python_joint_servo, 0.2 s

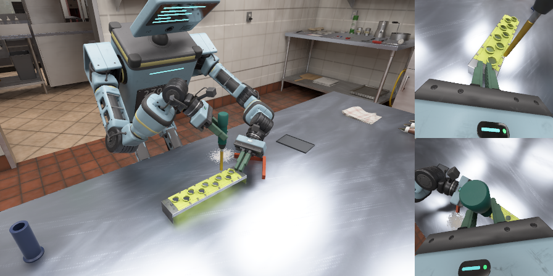R joints 82 10 -26 98 46 -90 -5, 624 -43 206, 47 56 -68, 77 -64 0, 29. L joints 84 23 -56 74 90 -47 136, 652 16 56, 29 -81 -51, -94 -34 0, 7. Torso joints 353. Base. Camera 1175 -518 601, -70 52 -49, 60 80 0
right.servo_j([1.429, 0.175, -0.459, 1.718, 0.807, -1.579, -0.094])
right.gripper.move(0.029)
left.servo_j([1.474, 0.404, -0.981, 1.300, 1.574, -0.815, 2.369])
left.gripper.move(0.007)
torso.move(0.353)
base.move(0.000, 0.000, 0.000)

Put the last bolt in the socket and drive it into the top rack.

right.servo_j([1.424, 0.175, -0.460, 1.714, 0.805, -1.572, -0.099])
right.gripper.move(0.000)
left.servo_j([1.473, 0.401, -0.986, 1.293, 1.570, -0.817, 2.369])
left.gripper.move(0.009)
